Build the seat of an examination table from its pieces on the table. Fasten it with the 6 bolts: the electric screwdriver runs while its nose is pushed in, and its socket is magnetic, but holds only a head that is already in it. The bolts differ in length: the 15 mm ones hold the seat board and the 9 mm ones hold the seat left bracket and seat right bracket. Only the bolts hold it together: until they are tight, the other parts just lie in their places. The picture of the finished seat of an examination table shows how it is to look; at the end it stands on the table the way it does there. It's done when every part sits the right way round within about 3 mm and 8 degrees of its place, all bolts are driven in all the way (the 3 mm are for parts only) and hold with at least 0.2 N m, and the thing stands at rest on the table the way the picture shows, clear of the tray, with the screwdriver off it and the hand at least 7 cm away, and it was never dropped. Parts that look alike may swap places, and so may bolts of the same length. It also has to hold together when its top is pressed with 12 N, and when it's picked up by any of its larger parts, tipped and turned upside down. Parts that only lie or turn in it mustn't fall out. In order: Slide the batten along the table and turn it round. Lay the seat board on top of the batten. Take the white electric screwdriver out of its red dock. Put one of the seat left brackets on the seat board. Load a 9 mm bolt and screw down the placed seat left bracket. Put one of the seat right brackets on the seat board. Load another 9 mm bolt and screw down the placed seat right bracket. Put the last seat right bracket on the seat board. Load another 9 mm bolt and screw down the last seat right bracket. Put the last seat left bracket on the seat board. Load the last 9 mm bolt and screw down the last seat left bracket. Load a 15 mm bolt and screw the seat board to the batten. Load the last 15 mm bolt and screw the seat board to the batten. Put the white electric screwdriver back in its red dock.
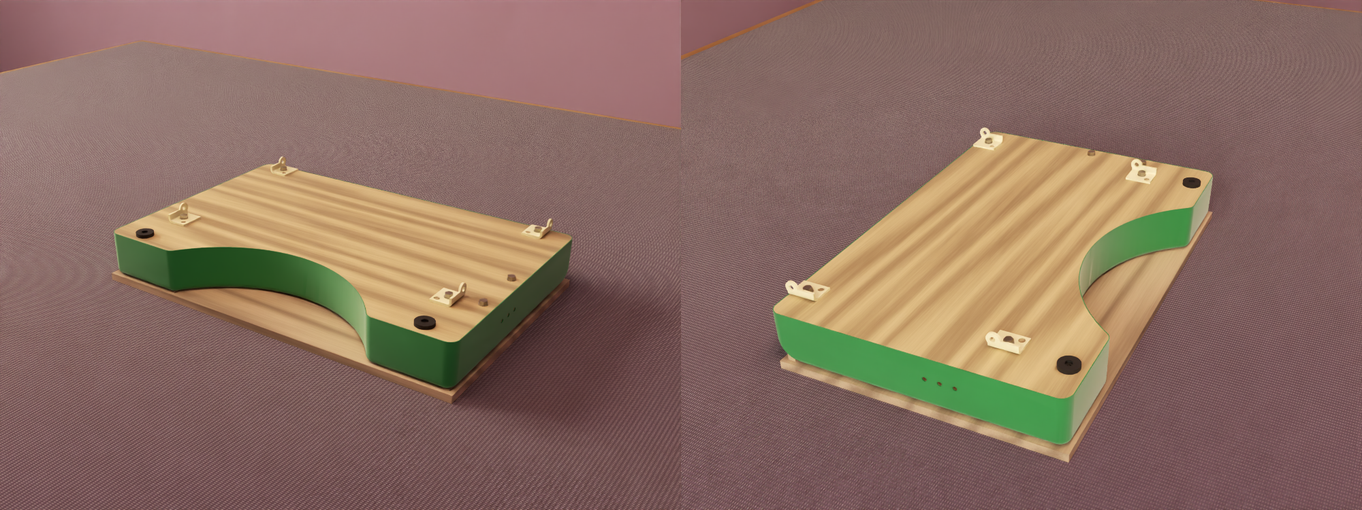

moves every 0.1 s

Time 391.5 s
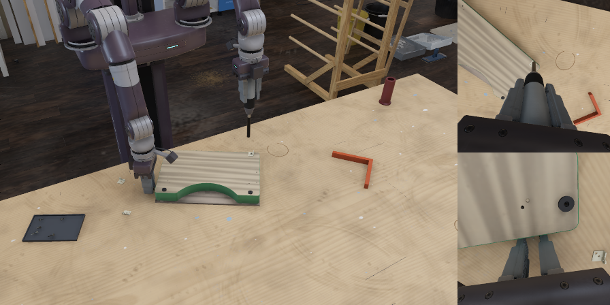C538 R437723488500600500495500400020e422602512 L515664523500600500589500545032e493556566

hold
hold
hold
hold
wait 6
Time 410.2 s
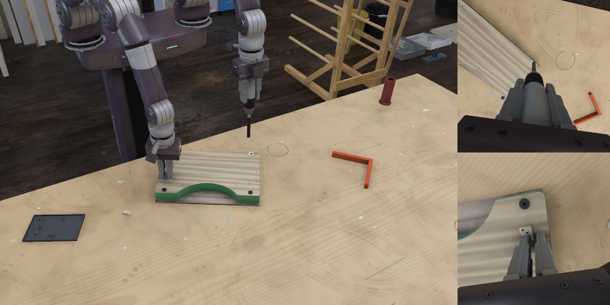C538 R451713492498600502400498505012e430595517 L515664523500600500589500545032e493556566

R499498501
hold
hold
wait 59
R500500500
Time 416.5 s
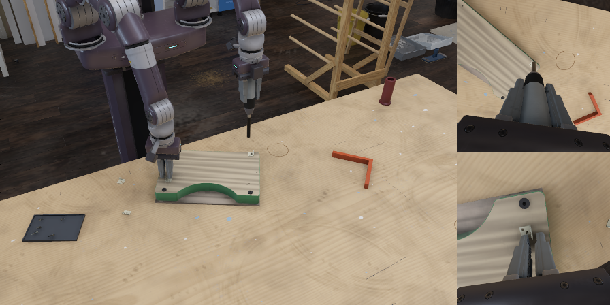C538 R451712492498600502400498505012e430594517 L515664523500600500589500545032e493556566

hold
hold
R499499501500500500488
hold
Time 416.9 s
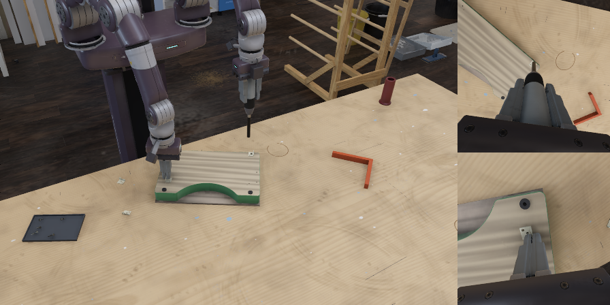C538 R451713492498600502400498505001e430595517 L515664523500600500589500545032e493556566

hold
hold
hold
hold
hold
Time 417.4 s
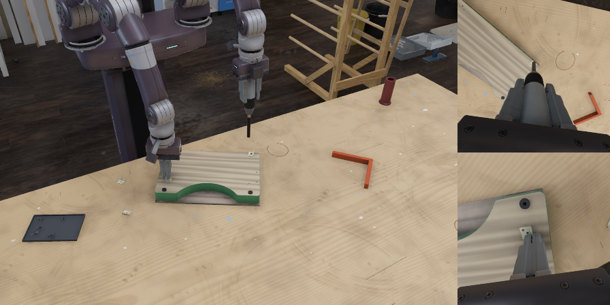C538 R451713492498600502400498505001e430595517 L515664523500600500589500545032e493556566

hold
hold
hold
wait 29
R499498500
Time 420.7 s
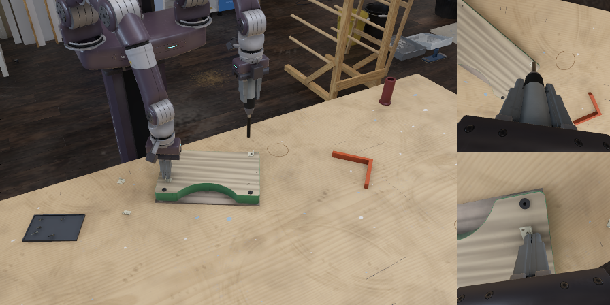C538 R451712492498600502400498505001e430595517 L515664523500600500589500545032e493556566

R500498500
R499498500502500499500
R498498501505500497500
R498498500506501496500
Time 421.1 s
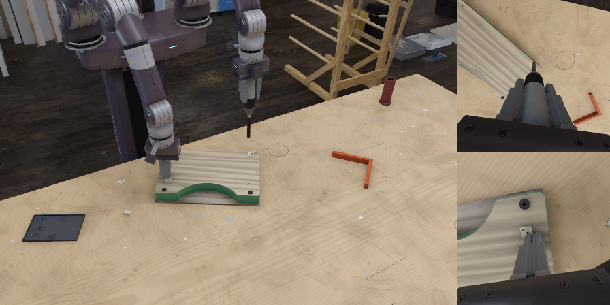C538 R451712491500600505400500505001e429595516 L515664523500600500589500545032e493556566

R499498499507501495500
R500499499505500496500
hold
R500500501
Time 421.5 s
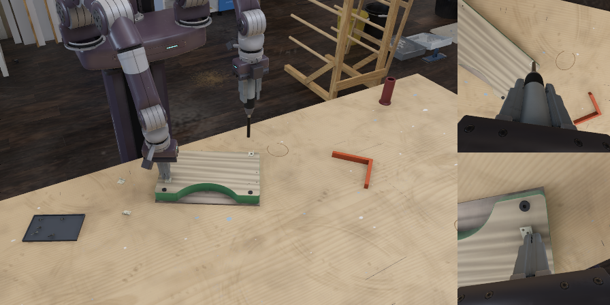C538 R451712491505599512400504506001e426596514 L515664523500600500589500545032e493556566

hold
R500500501
R499500500
R499500500
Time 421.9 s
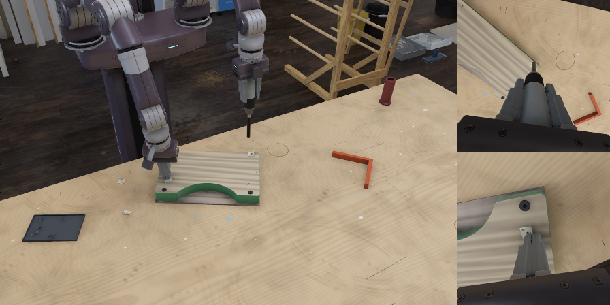C538 R451712491505599512400504506001e426596514 L515664523500600500589500545032e493556566

R499501501
R499500502
hold
hold
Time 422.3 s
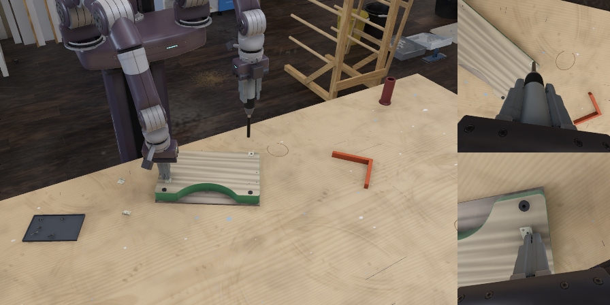C538 R451712491505599512400504506001e426596514 L515664523500600500589500545032e493556566

R499500500
hold
hold
hold
hold
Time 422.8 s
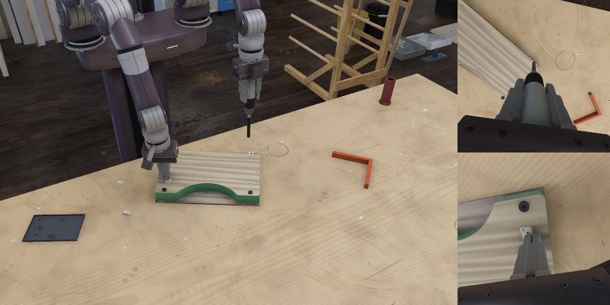C538 R451713491505599512400504506001e426596513 L515664523500600500589500545032e493556566

hold
hold
hold
hold
hold
hold
hold
hold
hold
hold
R499499501
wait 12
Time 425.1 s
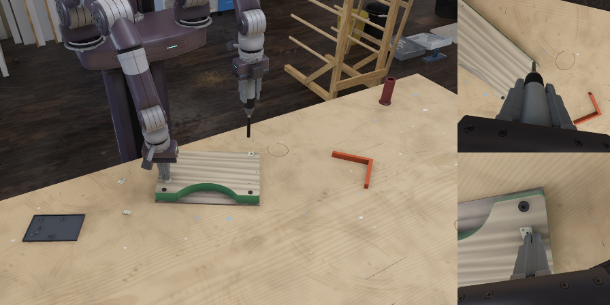C538 R451713491505599512400504506001e426596514 L515664523500600500589500545032e493556566

hold
hold
hold
hold
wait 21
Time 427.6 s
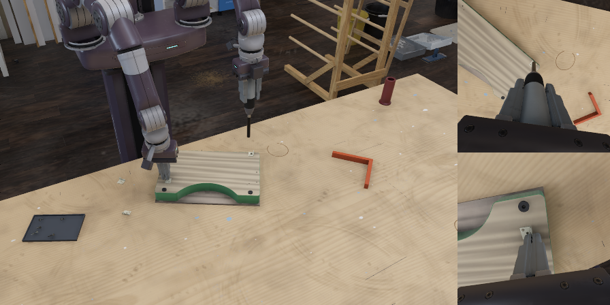C538 R451713491505599512400504506001e426596514 L515664523500600500589500545032e493556566

hold
hold
hold
hold
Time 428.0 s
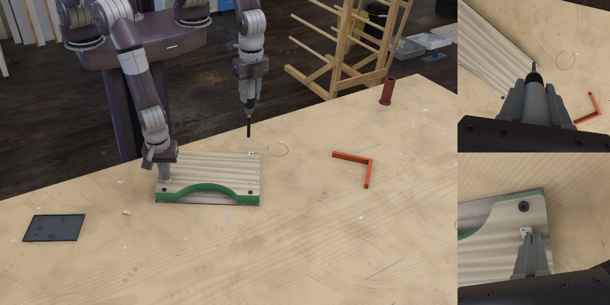C538 R451713491505599512400504506001e426596514 L515664523500600500589500545032e493556566

hold
hold
hold
R500499501500500500514
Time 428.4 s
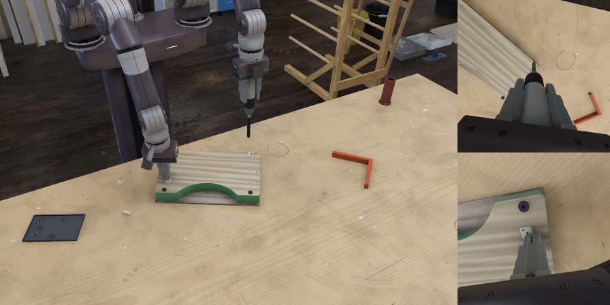C538 R451713491505599512400504506001e426596514 L515664523500600500589500545032e493556566

R500499501500500500511
R499499500
hold
hold
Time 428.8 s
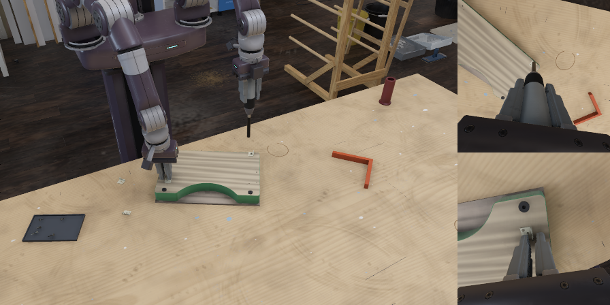C538 R451713491505599512400504506012e426596513 L515664523500600500589500545032e493556566

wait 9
R500496501 L499496501
R499490501 L499489501e501492499
R499482501 L499481501e501483498
R499477501 L499476501e501478498
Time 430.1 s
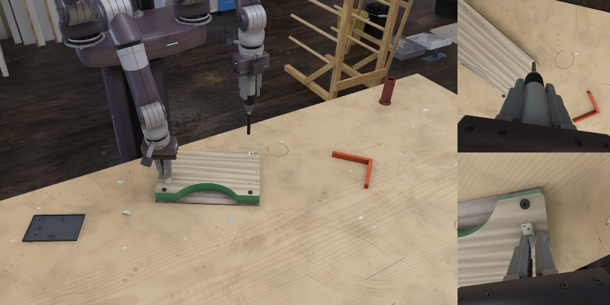C538 R451708491505599512400504506012e426592514 L515660523500600500589500545032e493552566

R499477501 L499476501e501478498
R499481501 L499479501e501482498
R500488500 L499487501
hold
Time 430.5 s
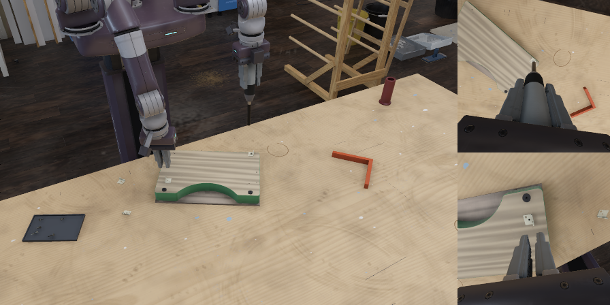C538 R451701491505599512400504506012e426585514 L515652523500600500589500545032e493544566

R499499501
R499499501
L499498501
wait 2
R499498501500501500540
